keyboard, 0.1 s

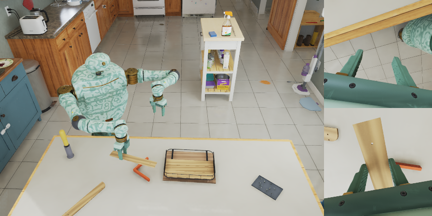R -282 1168 1084, -4 100 -9, 34 10 94, 44. L -65 1123 1432, 1 100 0, -83 1 56, 62. Base. Camera 1305, -2 60 80, 100 4 0

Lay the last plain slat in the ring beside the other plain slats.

R> f8 x5
